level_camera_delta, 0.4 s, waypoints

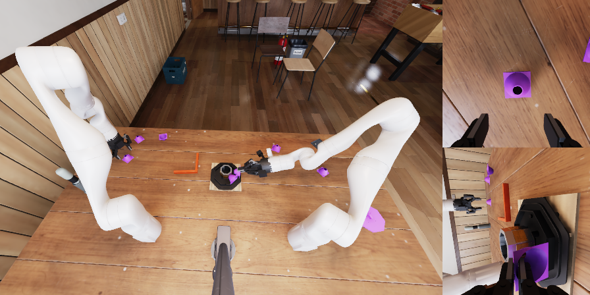R 109 734 431, -92 39 4, 39 92 -5, 5. L -547 733 543, 0 100 0, 53 0 85, 66. Camera 819, 0 79 62, 100 0 0

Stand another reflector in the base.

R493504501498501501496 L497506503500471500495
